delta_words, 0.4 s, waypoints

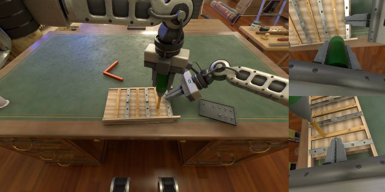R 102 393 326, -77 64 -3, -5 0 100, 2. L 58 280 286, 0 100 0, 95 0 -31, 38. Base. Head 0 50. Camera 455, 0 77 64, 100 0 0

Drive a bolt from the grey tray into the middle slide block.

R right 1 tipaway 0 close 2 L left 5 up 23 away 1 cw 1 close 38 B500500500
